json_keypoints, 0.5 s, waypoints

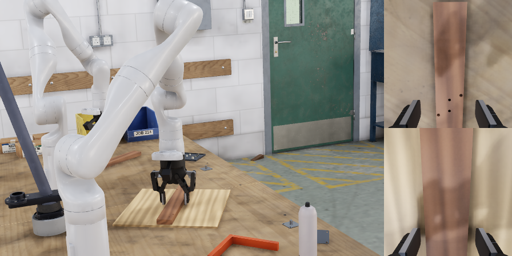R 370 3 31, 0 0 -100, -87 50 0, 63. L 270 583 81, 1 -1 -100, -56 83 -1, 62. Camera -75 -1509 584, 31 93 -21, 94 -33 -5
{"right": {"points": [370.0, 3.5, 150.9, 405.7, -17.2, 30.9, 334.0, 24.1, 31.0]}, "left": {"points": [269.5, 584.3, 201.0, 247.5, 617.1, 80.5, 293.3, 548.9, 81.6]}}

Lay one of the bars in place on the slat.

{"right": {"points": [371.3, 3.8, 162.0, 407.3, -16.6, 42.0, 335.6, 24.7, 42.0]}, "left": {"points": [268.6, 584.1, 156.3, 246.7, 617.8, 36.0, 291.9, 549.2, 36.6]}}
